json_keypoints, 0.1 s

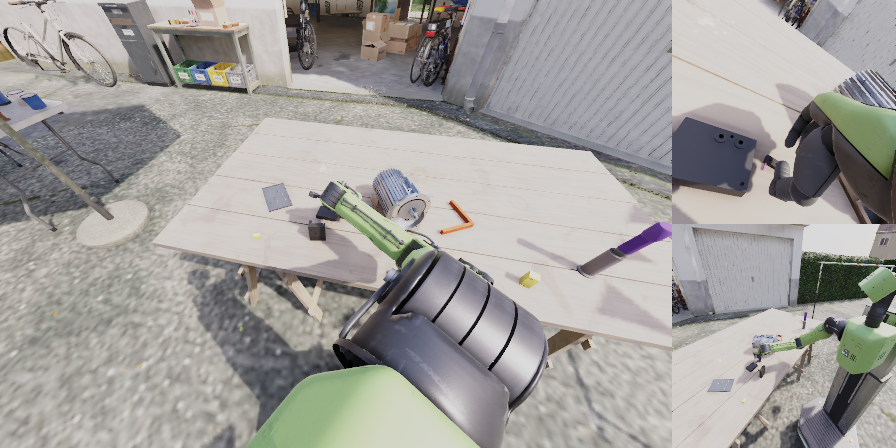R 457 -519 23, 1 -8 -100, 20 -98 8, 10, tips 17 29 106, 18 65 107, 6 43 74, -10 41 66. Base. Head -48 50. Camera 102 -58 644, 43 -48 -77, -74 -67 0
{"arm": {"points": [456.1, -509.5, 142.8, 454.1, -504.5, 22.0, 460.2, -533.6, 24.3], "thumb": [17.1, 29.2, 106.5], "index": [17.5, 64.8, 107.5], "middle": [6.3, 43.4, 73.9], "ring": [-10.3, 40.7, 65.7]}, "base": [0.0, 0.0, 0.000], "head": [-0.838, 0.871]}

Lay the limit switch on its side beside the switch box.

{"arm": {"points": [455.8, -509.8, 133.2, 453.4, -504.8, 12.4, 460.7, -533.8, 14.8], "thumb": [17.1, 29.1, 106.5], "index": [17.2, 64.9, 107.5], "middle": [6.2, 43.4, 74.0], "ring": [-10.3, 40.7, 65.8]}, "base": [0.1, 0.0, 0.000], "head": [-0.836, 0.872]}
